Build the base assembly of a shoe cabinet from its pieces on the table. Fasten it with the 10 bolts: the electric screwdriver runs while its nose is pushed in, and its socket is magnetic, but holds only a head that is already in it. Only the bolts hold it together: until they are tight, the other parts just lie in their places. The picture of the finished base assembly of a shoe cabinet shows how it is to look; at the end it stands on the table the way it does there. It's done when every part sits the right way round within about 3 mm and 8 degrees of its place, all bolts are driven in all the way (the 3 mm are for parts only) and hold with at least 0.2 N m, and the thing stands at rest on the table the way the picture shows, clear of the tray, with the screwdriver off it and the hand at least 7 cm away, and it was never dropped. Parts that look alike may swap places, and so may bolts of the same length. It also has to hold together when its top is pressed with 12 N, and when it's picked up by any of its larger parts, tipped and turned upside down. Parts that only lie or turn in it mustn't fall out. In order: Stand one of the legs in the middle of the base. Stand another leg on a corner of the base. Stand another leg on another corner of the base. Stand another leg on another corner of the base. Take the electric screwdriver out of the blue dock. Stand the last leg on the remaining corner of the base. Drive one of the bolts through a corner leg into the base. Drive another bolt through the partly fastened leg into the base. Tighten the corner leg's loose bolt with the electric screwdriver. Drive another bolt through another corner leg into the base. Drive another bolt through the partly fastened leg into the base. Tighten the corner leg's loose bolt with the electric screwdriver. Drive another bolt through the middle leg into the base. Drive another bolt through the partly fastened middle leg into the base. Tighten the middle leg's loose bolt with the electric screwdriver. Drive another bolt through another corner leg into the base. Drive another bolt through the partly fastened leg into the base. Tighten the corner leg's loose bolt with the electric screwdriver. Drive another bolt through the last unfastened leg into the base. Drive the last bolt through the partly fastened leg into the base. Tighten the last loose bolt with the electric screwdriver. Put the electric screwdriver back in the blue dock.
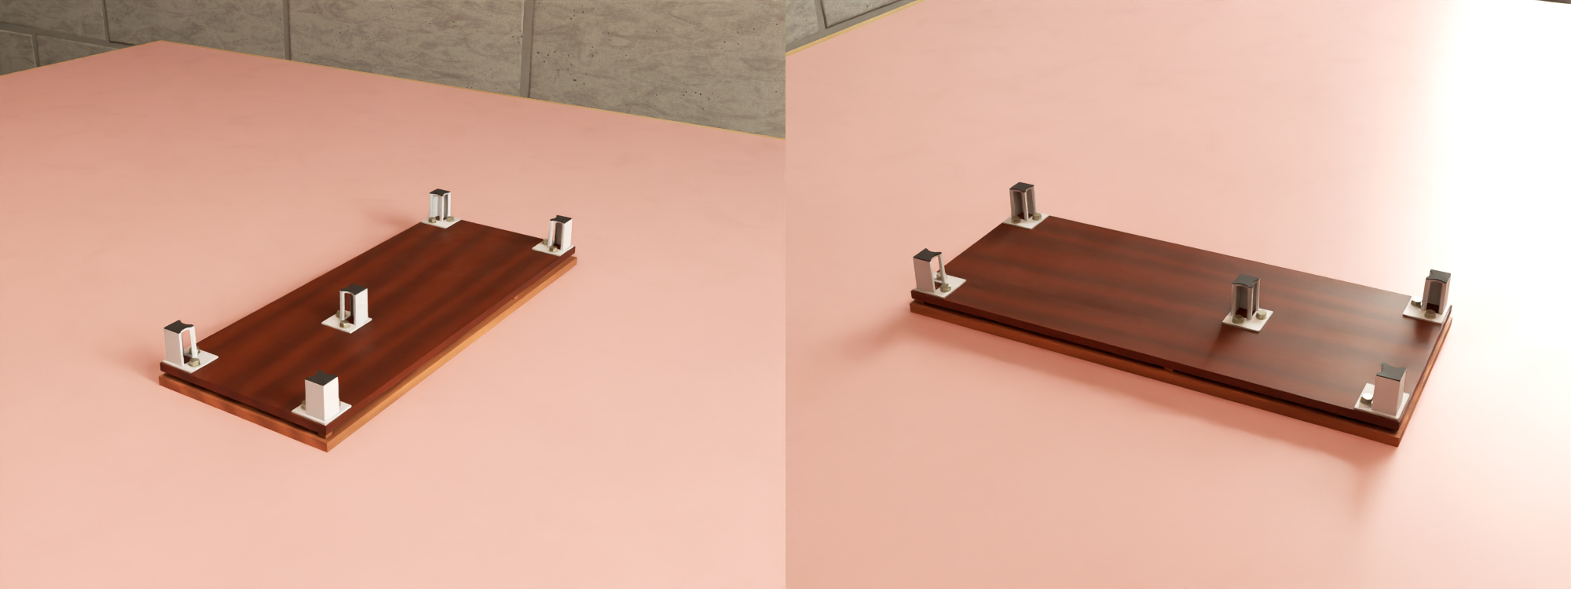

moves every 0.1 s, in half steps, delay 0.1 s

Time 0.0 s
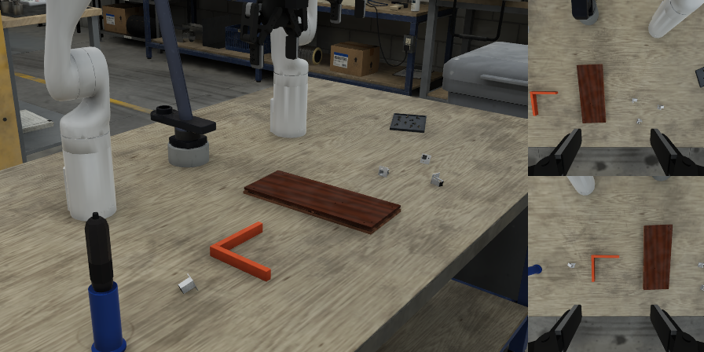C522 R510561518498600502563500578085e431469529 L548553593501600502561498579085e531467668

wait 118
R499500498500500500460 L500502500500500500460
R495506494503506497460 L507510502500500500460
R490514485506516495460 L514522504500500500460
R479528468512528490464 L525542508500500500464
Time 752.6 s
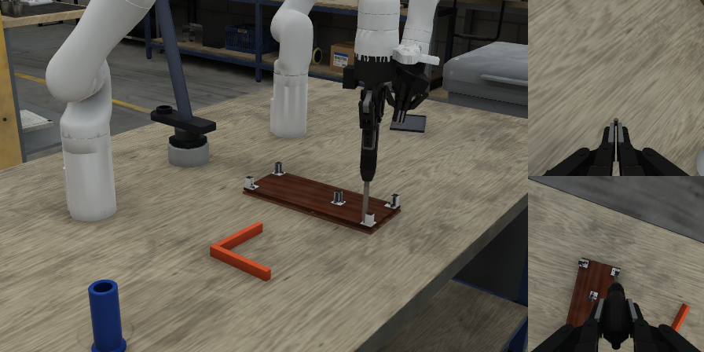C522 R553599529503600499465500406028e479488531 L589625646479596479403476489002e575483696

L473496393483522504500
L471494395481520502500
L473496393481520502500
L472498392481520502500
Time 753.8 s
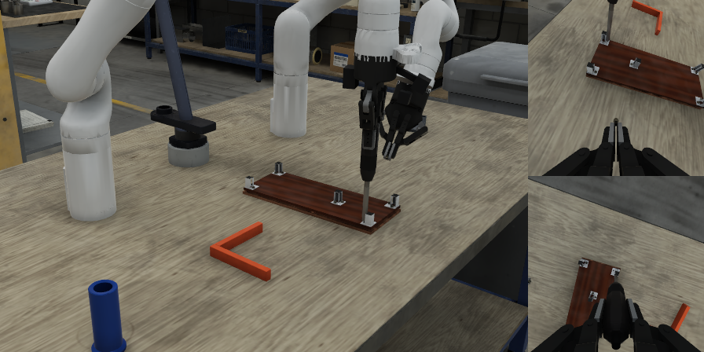C522 R553599529503600499465500406028e479488531 L570624578461582457412480542002e603505671

L471506395480518498500
L473508396479518496500
L473510401479516496500
L474512405480514498500
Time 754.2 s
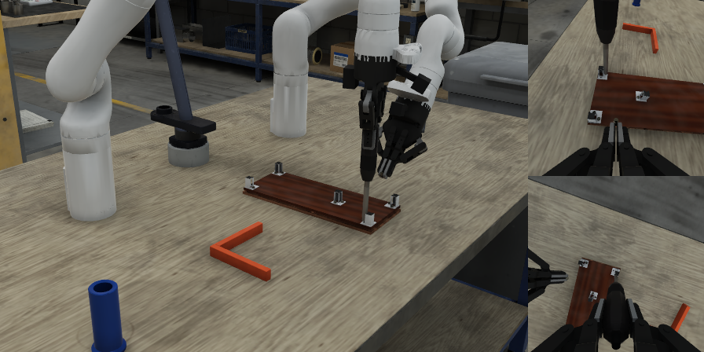C522 R553599529503600499465500406028e479488531 L564625557457576452418489556002e610516657

L477518421483512498500
L481524441487510497500
L487526464
L492526481496502498500
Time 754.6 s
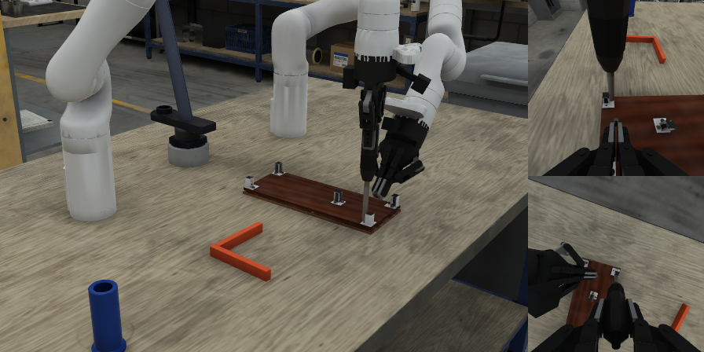C522 R553599529503600499465500406028e479488531 L560630543454572449422495563002e613527647

L494522492497500500500
L497516497
L500506500
hold
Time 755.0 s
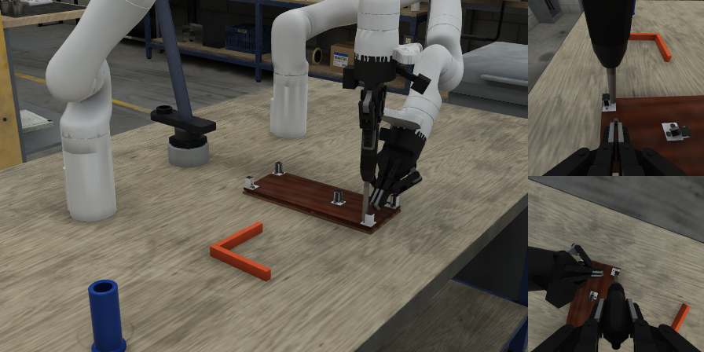C522 R553599529503600499465500406028e479488531 L559634542454572448422496563002e614530646

hold
hold
L500500500
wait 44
L500502500
L500506500
R500500500 L500508500
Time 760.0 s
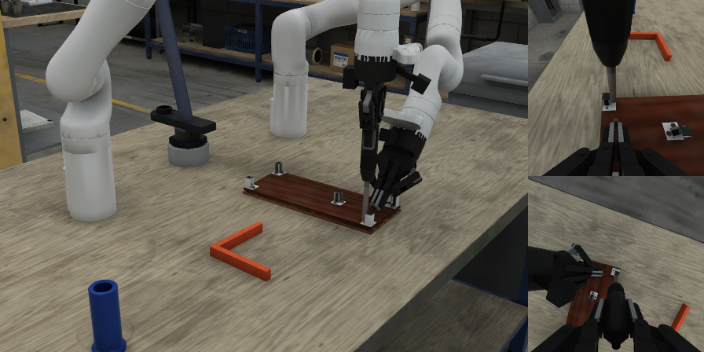C522 R553599529503600499465500406028e479488531 L559634542454572448422496563002e614530645

L500508500
L500506500
R498500501
hold
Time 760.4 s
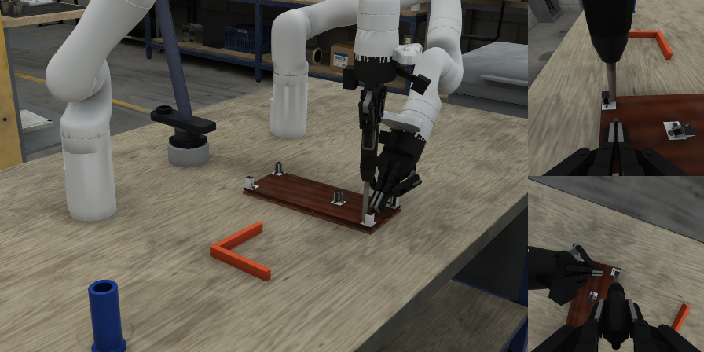C522 R553599529503600499465500406028e479488531 L559635542454572448422496563002e615531645

R499500498
R500500497
R503500497
R503500500
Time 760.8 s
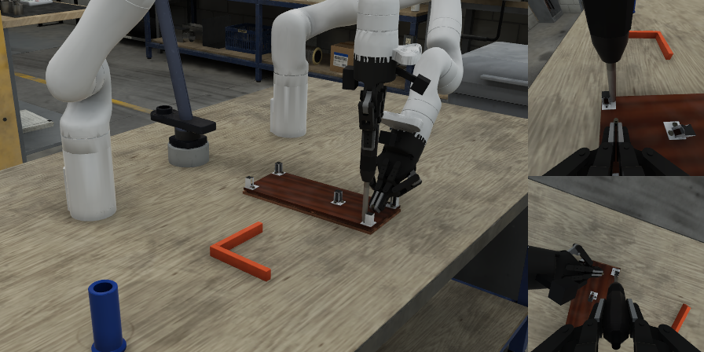C522 R553599529503600499465500406028e479488531 L559635542454572448422496563002e615531645

R503500503
R498500504
R497500503
R496500498
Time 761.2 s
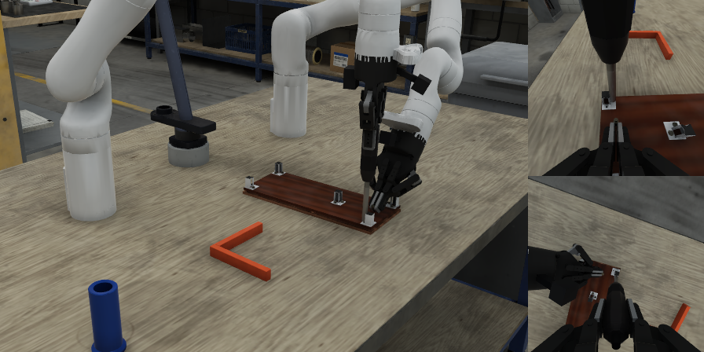C522 R553599530504600498465500406028e479488532 L559635542454572448422496563002e615531645

R499500496
hold
R500500500
R501502502
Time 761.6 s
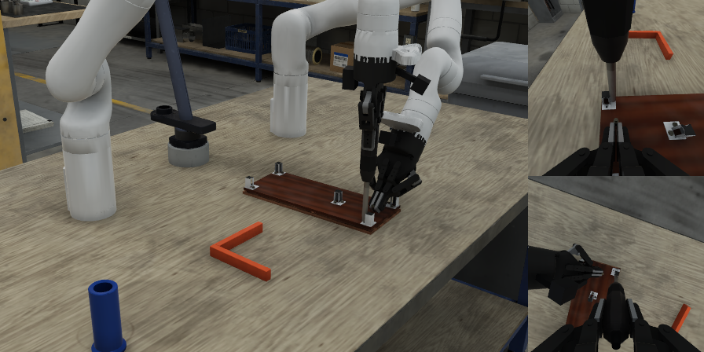C522 R553599529504600499465501406028e479488531 L559635542454572448422496563002e615531645

hold
hold
R500504500
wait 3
Re503498516 Le505510503
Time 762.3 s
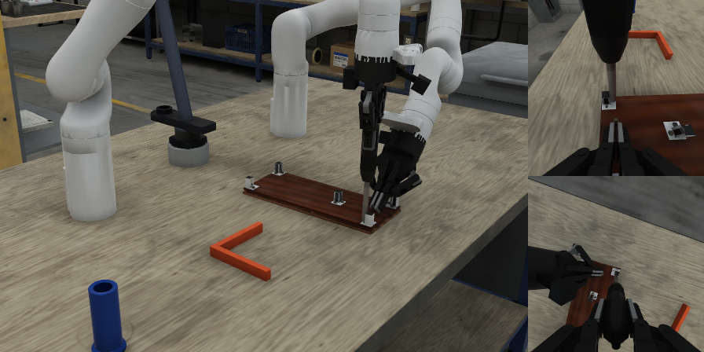C522 R553599529503600499465500406028e479488531 L559635542454572448422496563002e615531645

hold
hold
hold
R500508500
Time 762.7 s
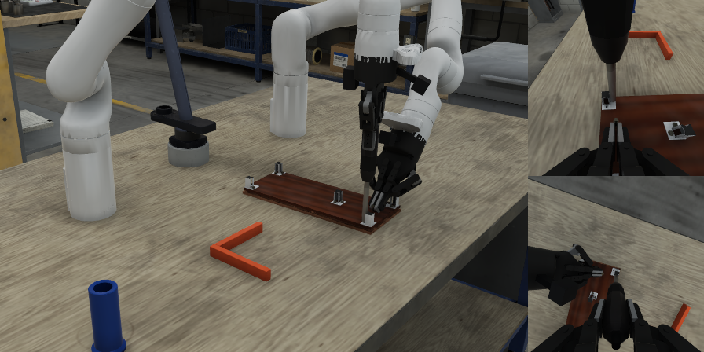C522 R553599529503600499465500406028e480488534 L559635542454572448422496563002e615532646

R500512500
hold
hold
hold
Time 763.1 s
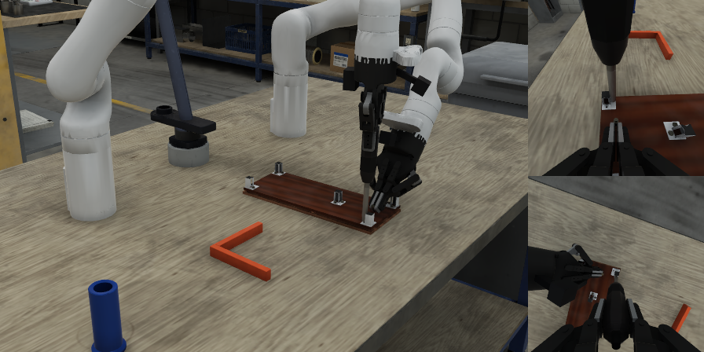C522 R553599529503600499465500406028e480488533 L559635542454572448422496563002e615532646

hold
R500510500
hold
hold
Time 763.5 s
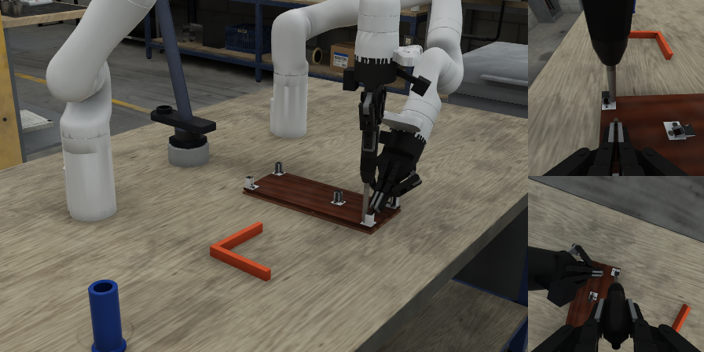C522 R553600529503600499465500406028e480488533 L559635542454572448422496563002e615532646

hold
hold
hold
hold
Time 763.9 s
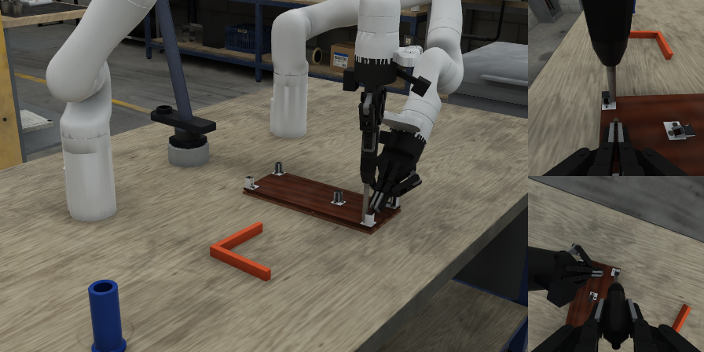C522 R553600529503600499465500406028e480488533 L559635542454572448422496563002e615532646

hold
hold
R500506500
R500500500
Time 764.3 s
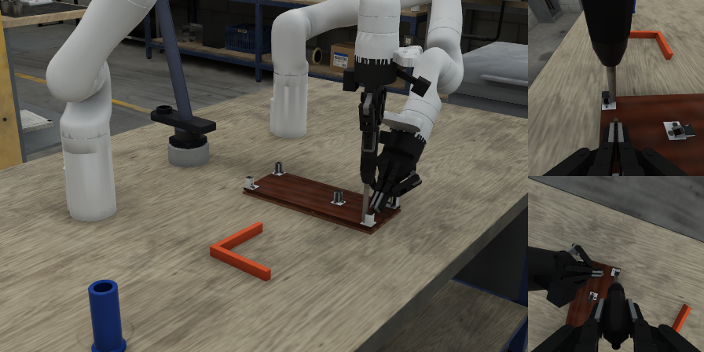C522 R553600529503600499465500406028e480488533 L559635542454572448422496563002e615532646

R500498500
hold
R500500500
hold
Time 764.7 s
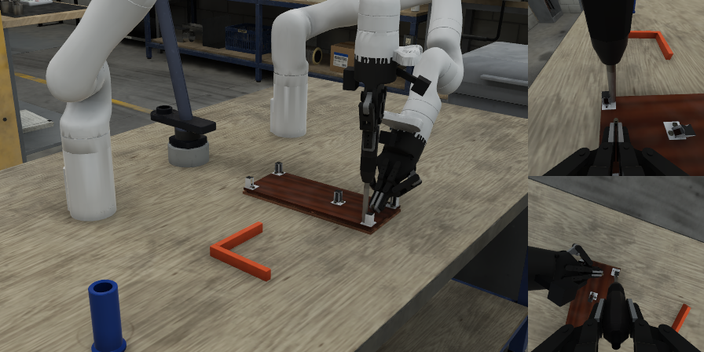C522 R553599529503600499465500406028e480488533 L559635542454572448422496563002e615532646

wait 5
R500498500
R500494500
R498484501
R498468504
R499446506 L500500500
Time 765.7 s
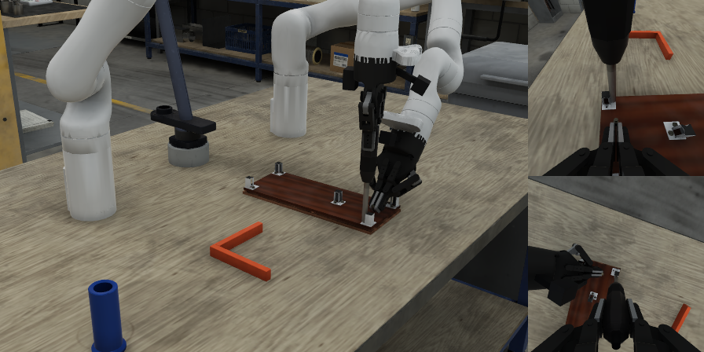C522 R552598529503600499465500406028e478487534 L559635542454572448422496563002e615532646

R503432510 L500496500
R510420515 L500486500498500501500
R518416522 L500472500497500503500
R516436520 L500468500491500508500
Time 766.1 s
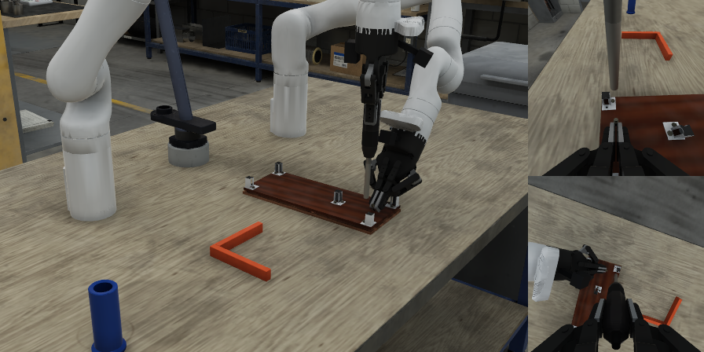C522 R554583532504600499465500406028e476485536 L559633542454571447422496563002e615531648

R509470511 L502472499483500514500
R501496502498500501500 L502480499479500519500
L502482499476500522500
L502484499474500521500
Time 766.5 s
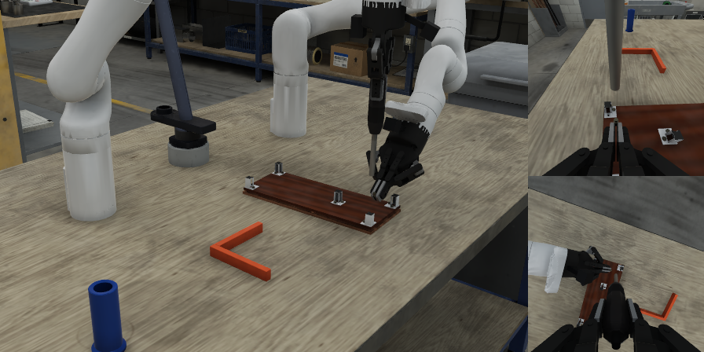C522 R555577534503600498465499406028e477485537 L559627542447559439423495563002e623546659

L503484497472500523500
R507494505 L503482497472500523500
R518488516 L502484499474500521500
R520488522 L502488499478500518500
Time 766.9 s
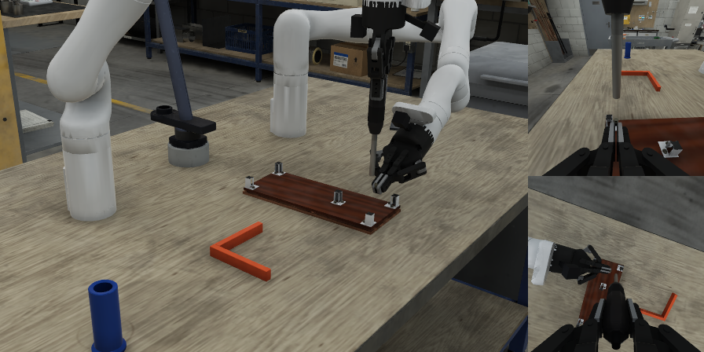C522 R556576535503600498465499406028e479486537 L559623542440538430423496564002e628574672

R515498516 L502490499484500513500
R507502505 L502494499491500508500
L500498500
hold
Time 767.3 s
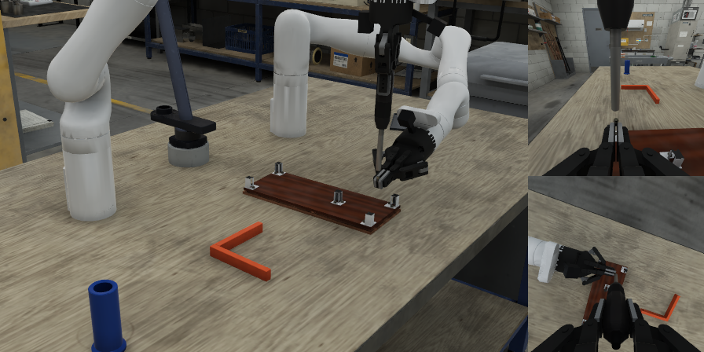C522 R559576537503600498465499406028e481488539 L560621541437525427424496564002e627586676

hold
hold
Le498510501
hold
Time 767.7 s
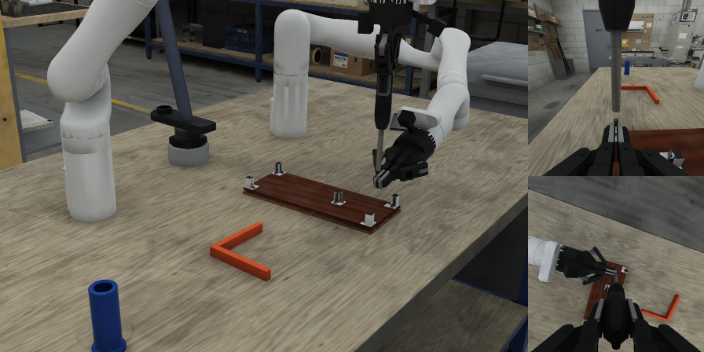C522 R559576538503600498465499406028e480488539 L560621541437526427424496565002e627587676

hold
hold
hold
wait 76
R501504502
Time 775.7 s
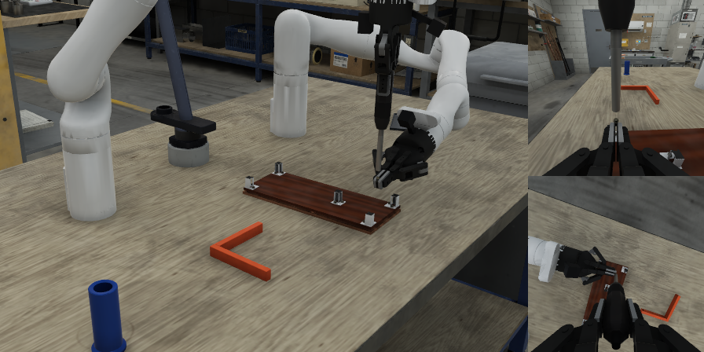C522 R559576537503600498465499406028e480488538 L560621541437526427424496564002e627587676

R501512502
R501516502
R500512500
R500506500
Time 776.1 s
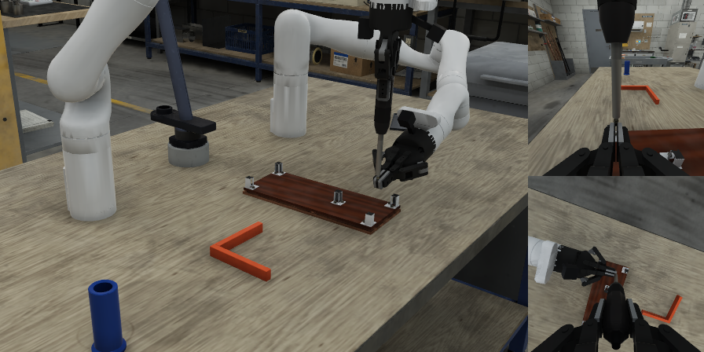C522 R559579538503600498465499406028e481488539 L560621541437526427424496564002e627587676

R500504500
R500502500
R500502500
hold
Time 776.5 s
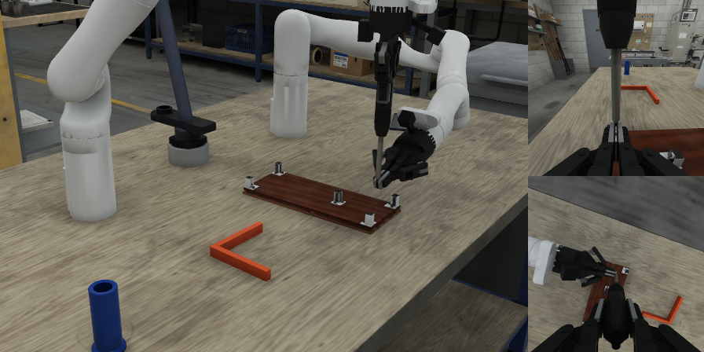C522 R559580538503600498465499406028e481488538 L560622541437526427424496564002e627587676

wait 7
L500498500
hold
hold
R500496500
hold
R500498500
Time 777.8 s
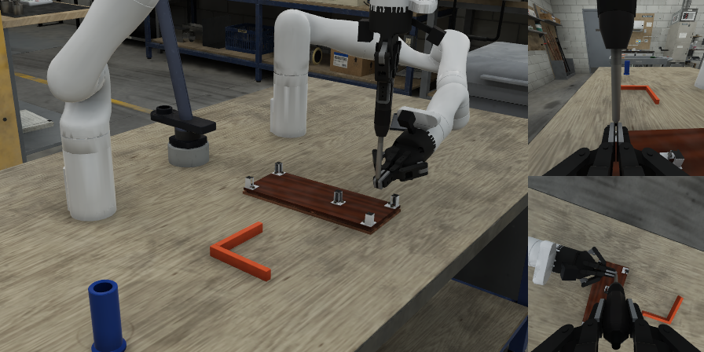C522 R559580538503600498465499406028e481488538 L560621541437526427424496564002e627587676

R500500500
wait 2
R502500499
R503500500
R501500502
R500500503
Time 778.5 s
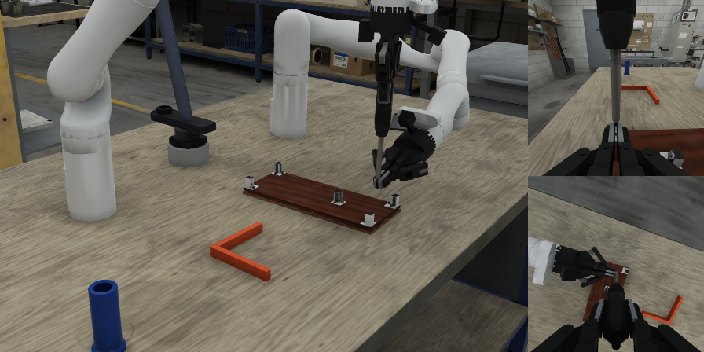C522 R559580538503600498465499406028e481488538 L560621541437526427424496564002e627587676

R497500503
hold
R497500497
R502500496
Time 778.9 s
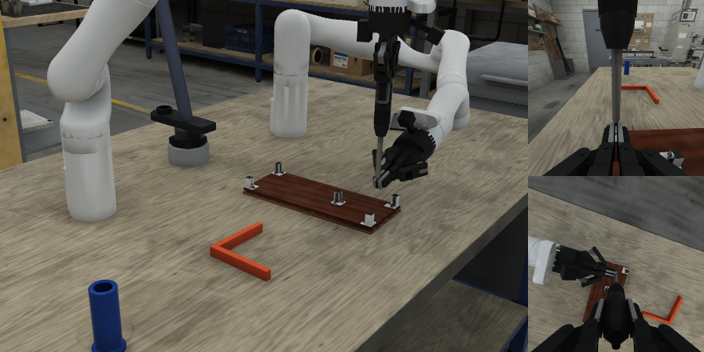C522 R559580538503600498466499406028e481488539 L560621541437526427424496565002e627587676

R505500496
hold
R500502503
hold
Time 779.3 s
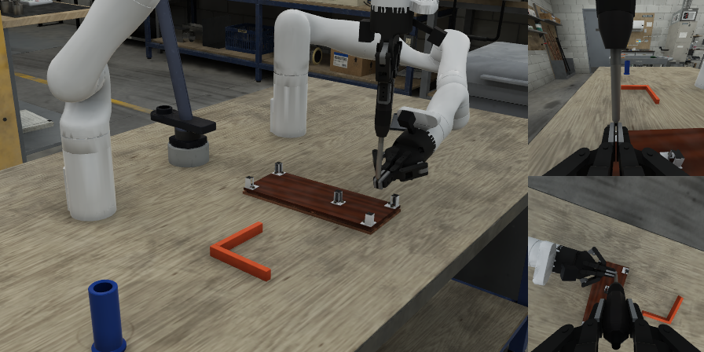C522 R559580538503600498465499406028e481488538 L560622541437526427424496564002e627587676

R498500501
hold
hold
hold
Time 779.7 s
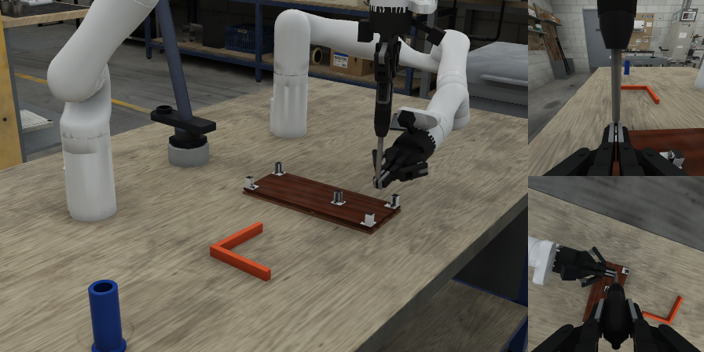C522 R559580538503600498465499406028e481488539 L560621541437526427424496564002e627587676

Re499498508
hold
hold
hold
hold
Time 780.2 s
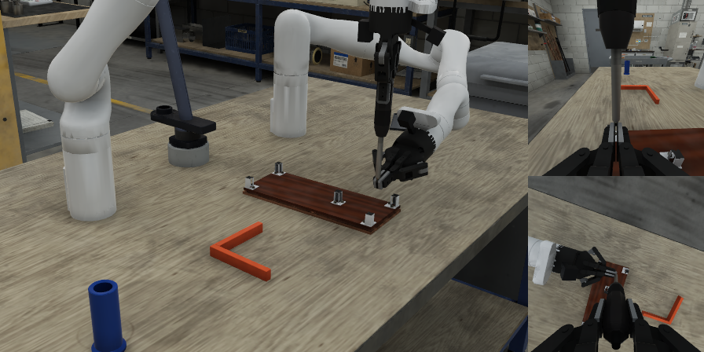C522 R559580538503600498465499406028e481488540 L560621541437526427424496564002e627587676

hold
R500498500
R500498500500494500500
R500498500500480500500
R500500500500468500500
R500500500500464500500
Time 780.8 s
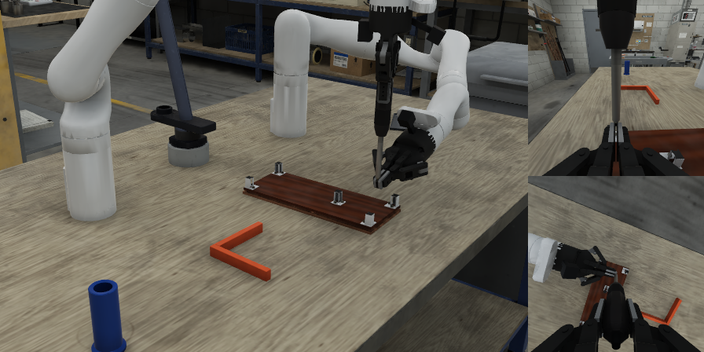C522 R559579538503600498475499403028e481488539 L560621541437526427424496564002e627587676

R500500500500464500500
R500500500500464500500
R500500500502466499500
R500500500502476499500
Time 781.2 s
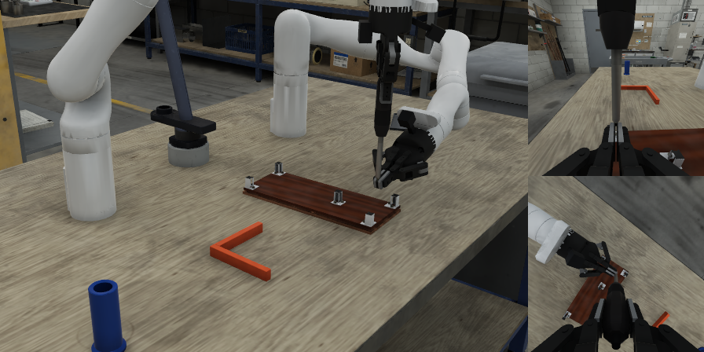C522 R559580538504600499502499400028e481488537 L560621541437526427424496565002e627587676

R500498500
R501500502500498500500
hold
R500500500
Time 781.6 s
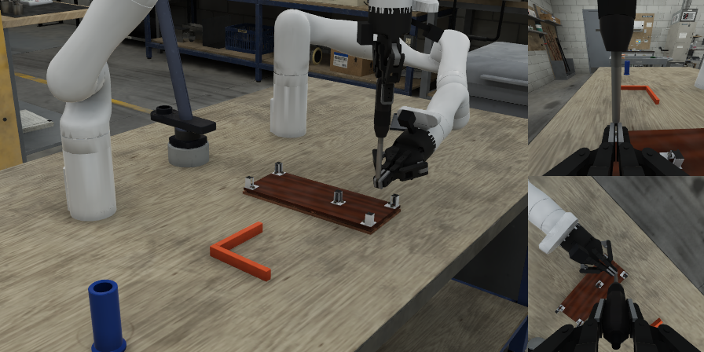C522 R559580538504600499509499400028e481488536 L560621541437526427424496564002e627587676

hold
hold
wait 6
R500498500
R500498500500490500500
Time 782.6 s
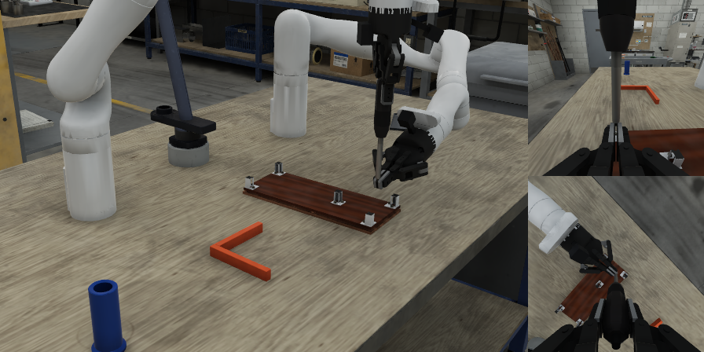C522 R559580538504600500509499400028e480488536 L560621541437526427424496564002e627587676

R500498500500476500500
R500498500500466500500
R500500500500464500500
R500500500500464500500
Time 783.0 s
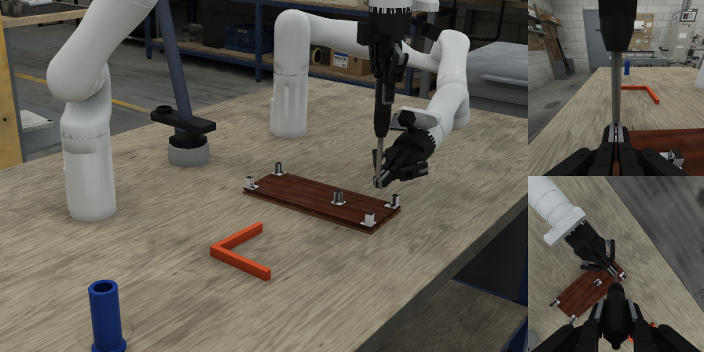C522 R560580538504600500527499404028e480488535 L560621541437526427424496564002e627587676

R500500500500464500500
R500498500500464500500
R500498500500464500500
R500500500500466500500
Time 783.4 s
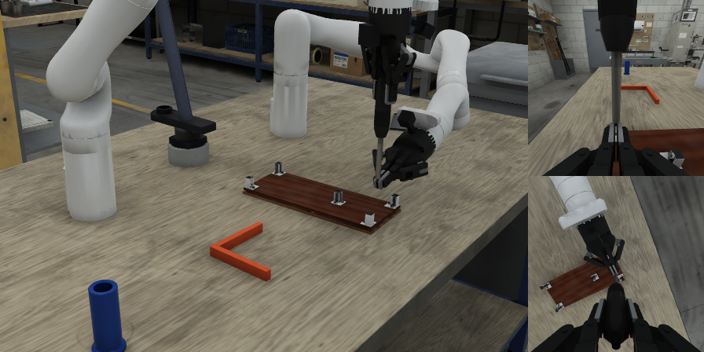C522 R560580538504600501552499414028e481488533 L560621541437526427424496564002e627587676

R500500497502478499500
R500502497
R500502500500500500500
hold
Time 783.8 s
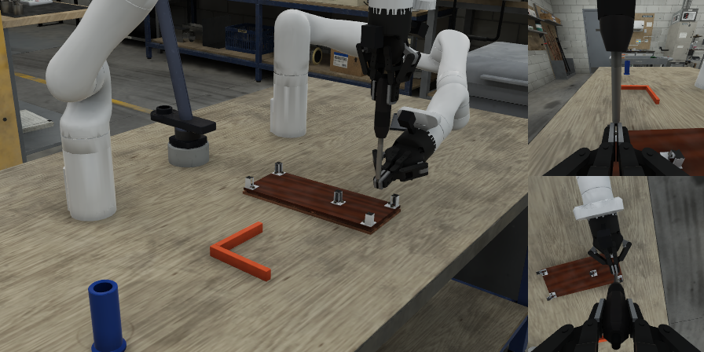C522 R560580537504600502563499422028e481489532 L560622541437526427424496564002e627587676

hold
hold
hold
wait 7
L500498500500500500514
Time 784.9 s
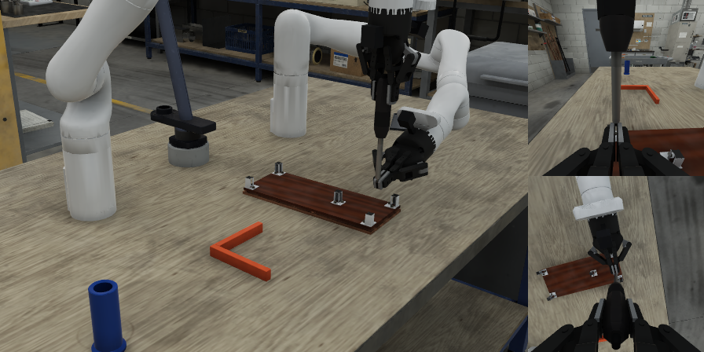C522 R560580538503600502562499422028e481489532 L560622541437526427424496564002e627587676

L500498500500500500504
hold
hold
hold
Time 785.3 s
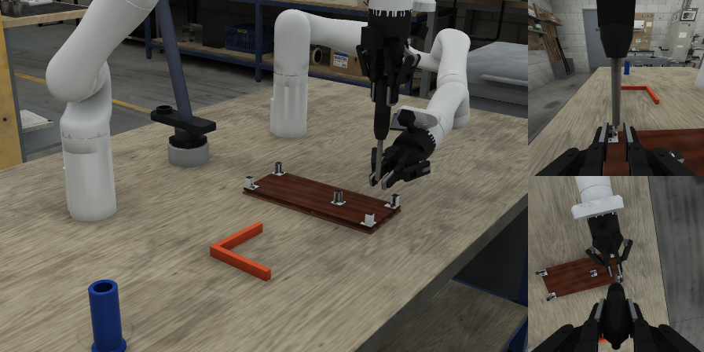C522 R560581537503600502562499422028e481489532 L560621541437526427424496564010e627586676

hold
L500502500
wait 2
L503500503
L505500506500500500506
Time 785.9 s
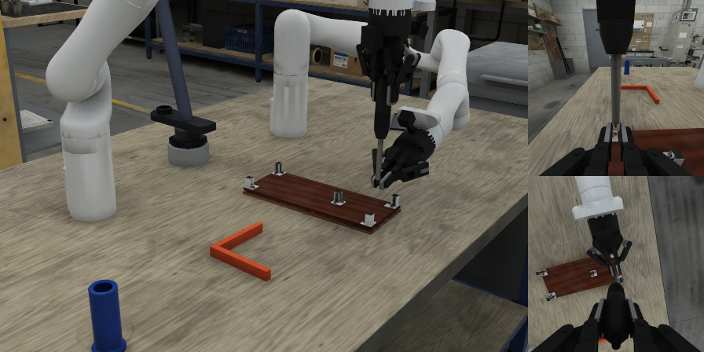C522 R560581538504600502562499422028e481489532 L560621541437526427424496564010e627587676

R499500498 L511500514502502499500
R499506496 L514500517508504494500
R497518487 L519504513516510482500
R494532479 L514510504524518473500
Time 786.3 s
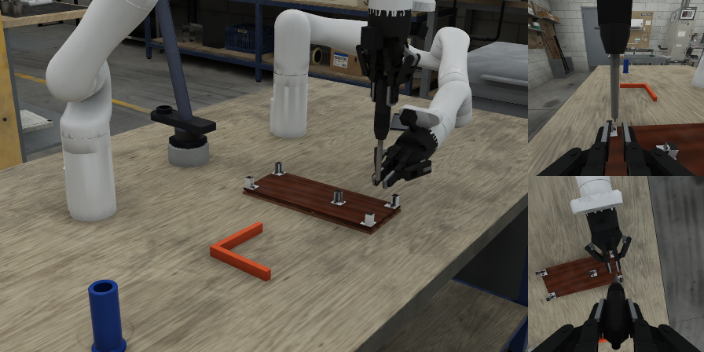C522 R560582537504600502562499422028e480489531 L562622544437531429425496566016e627578676

R490544472 L504518492535524464500
R491544474 L499524483540526460500
R493540482 L494526479535524464500
R494532489 L497532484526518471500
